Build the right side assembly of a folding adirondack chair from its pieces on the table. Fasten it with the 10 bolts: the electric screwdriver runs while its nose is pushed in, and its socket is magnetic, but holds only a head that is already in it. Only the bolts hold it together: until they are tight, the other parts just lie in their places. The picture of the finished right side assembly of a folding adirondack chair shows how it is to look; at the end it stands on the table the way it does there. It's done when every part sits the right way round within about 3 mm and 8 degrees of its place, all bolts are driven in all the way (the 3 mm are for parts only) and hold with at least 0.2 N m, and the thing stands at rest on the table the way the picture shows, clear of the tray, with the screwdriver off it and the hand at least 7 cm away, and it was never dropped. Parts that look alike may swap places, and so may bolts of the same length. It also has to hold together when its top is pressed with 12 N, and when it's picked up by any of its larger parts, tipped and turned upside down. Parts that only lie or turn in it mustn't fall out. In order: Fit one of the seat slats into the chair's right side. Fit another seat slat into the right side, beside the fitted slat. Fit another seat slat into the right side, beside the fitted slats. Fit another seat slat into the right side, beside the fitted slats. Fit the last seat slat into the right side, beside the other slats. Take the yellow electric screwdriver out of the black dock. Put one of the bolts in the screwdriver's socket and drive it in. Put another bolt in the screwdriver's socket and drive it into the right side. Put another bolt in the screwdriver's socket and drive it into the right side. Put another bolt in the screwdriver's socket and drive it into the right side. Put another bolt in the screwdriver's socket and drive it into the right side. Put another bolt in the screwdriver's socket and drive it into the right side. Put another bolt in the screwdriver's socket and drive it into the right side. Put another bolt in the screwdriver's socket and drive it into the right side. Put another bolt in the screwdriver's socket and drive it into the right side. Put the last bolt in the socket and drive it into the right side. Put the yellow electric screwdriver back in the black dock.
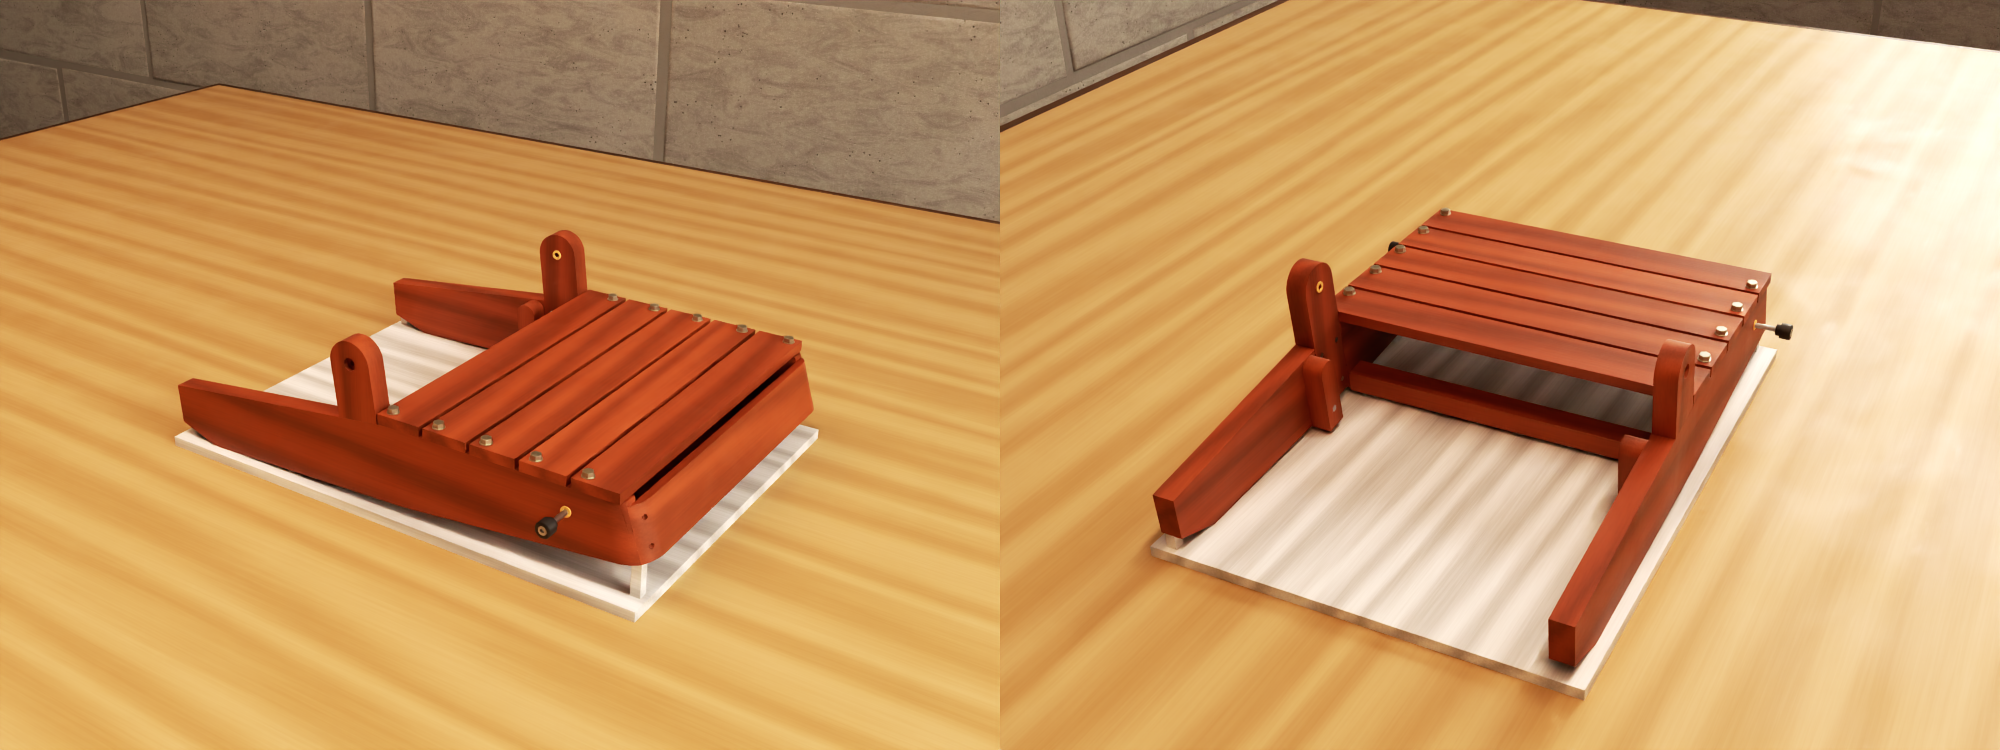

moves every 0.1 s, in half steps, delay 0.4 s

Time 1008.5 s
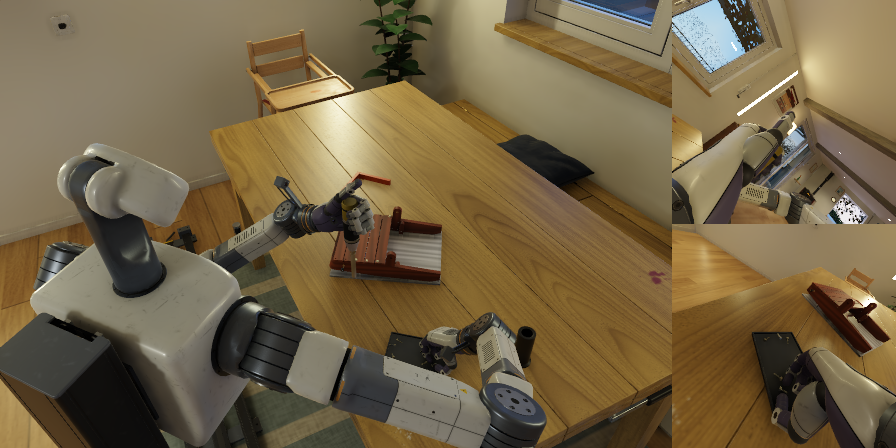C539 R540761430482598489448500585004t518533606i518560608m506543574r490540565l479539559e548678345 L498657441528476407411530465000t568407580i522451587m505456582r489458578l471454575e391717468

Ri499502501
Ri500501501
R500504500t500502500i500498500m500500499r500500499l500500499
Rt500505498i501496498m500500497r500500497l500500497
Rt500506498i501494498l501500497
Rt500505498m500500497r500500497
Rt500504499m500500497r500500497l501501498
Rt500504499i500498499m500500497r500500497l501500498
R500500500i500498500m500500497r500500497l500500498
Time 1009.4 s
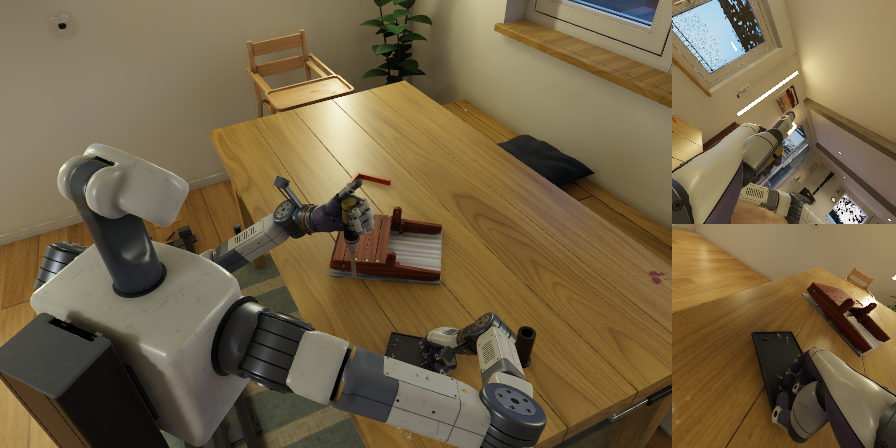C539 R540761430483598489448500585000t518535605i519559606m506543572r490540564l478539558e548678345 L498657441528476407411530465000t568407580i522451587m505456582r489458578l471454575e391717468

Rt500503500i500498500m500500497r500500497l500500498
Ri501497500m500500497l500500498
Rt500504499i501496499m500500497r500501497l500501498
Rl500501498
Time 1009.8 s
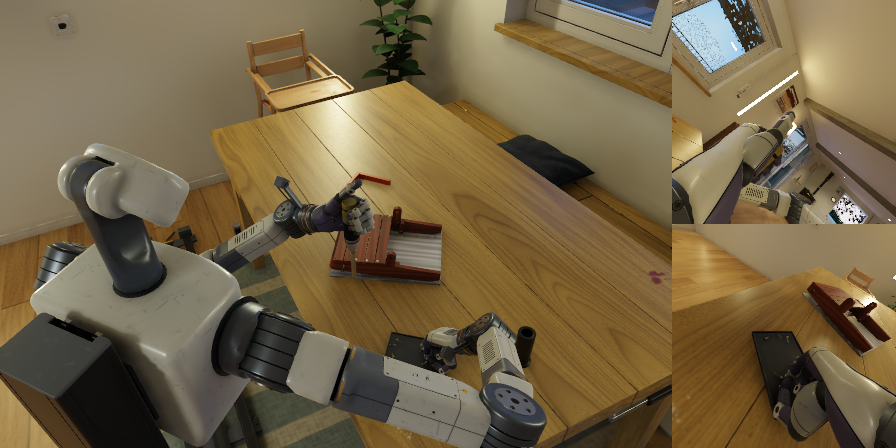C539 R540761429483598489448500585000t519540604i519555605m506543568r490540561l479540555e548678345 L498657441528476407411530465000t568407580i522451587m505456582r489458578l471454575e391717468

Rt499500501i499500501m500501498r500501498l500501498
Rt499499501i499501501m500501501r500501501l500500501
R498502500t500501500i500499500m500500504r500500503l500500503
R498504500t500504498i501497498m500500503r499501502l500500502
